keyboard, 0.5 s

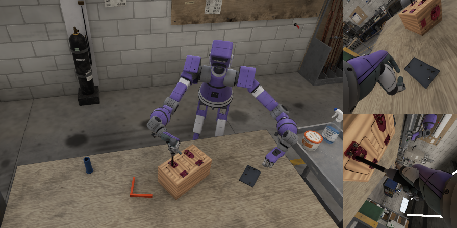R 46 1090 936, 4 31 -95, 100 7 6, 0, tips 65 96 78, 21 30 72, 6 27 61, -11 24 57. L 634 1255 1025, 0 100 0, 81 0 58, 7, tips 18 -31 107, 18 -62 108, 7 -44 74, -10 -41 66. Base. Camera 1386, 2 64 77, 100 -3 0

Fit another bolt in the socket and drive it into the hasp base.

-
